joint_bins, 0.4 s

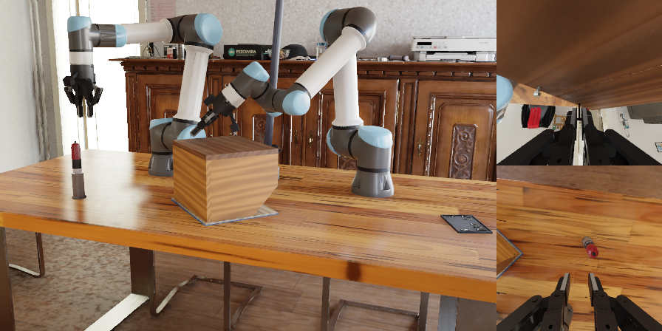R joints -27 -12 108 96 90 -33, 480 -482 302, 0 0 -100, 11 -99 0, 27. L joints 40 8 121 169 65 153, 354 -132 238, 18 -70 -69, 97 24 0, 6. Camera 1868 602 491, -92 -33 -22, -34 94 0

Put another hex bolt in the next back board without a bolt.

128 128 128 128 128 128 81 128 129 129 130 128 128 1
